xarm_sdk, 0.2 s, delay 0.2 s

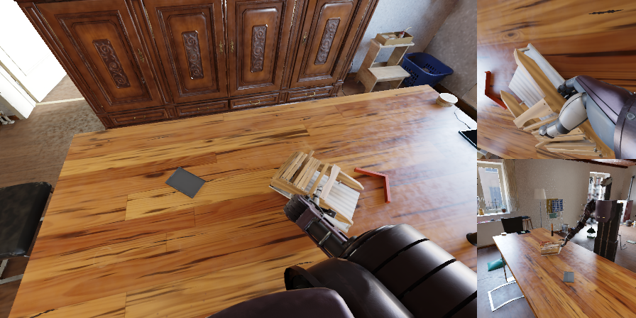R 307 -418 122, 46 -86 -24, -26 13 -96, 65, tips 13 1 104, 17 78 105, 4 78 105, -10 78 102, -23 79 90. Base. Head -24 53. Camera 118 -34 784, 55 -24 -80, -41 -91 0
arm.set_servo_cartesian([307.2, -418.2, 121.9, -103.8, -9.3, -149.5])
arm.set_gripper_position(682)
arm.move_thumb(12.7, 0.9, 104.4)
arm.move_index(17.5, 78.3, 105.1)
arm.move_middle(3.5, 78.1, 105.2)
arm.move_ring(-10.2, 78.3, 102.1)
arm.move_little(-23.0, 78.6, 90.4)
base.move(0.0, 0.0, 0.0)
head.move(-24.0, 53.1)

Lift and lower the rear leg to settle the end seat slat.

arm.set_servo_cartesian([305.8, -415.9, 121.6, -103.8, -9.4, -149.5])
arm.set_gripper_position(656)
arm.move_thumb(12.8, 0.7, 104.3)
arm.move_index(18.0, 72.9, 105.8)
arm.move_middle(3.5, 77.7, 105.1)
arm.move_ring(-10.3, 78.3, 102.2)
arm.move_little(-23.3, 79.5, 90.4)
base.move(0.0, 0.2, 0.0)
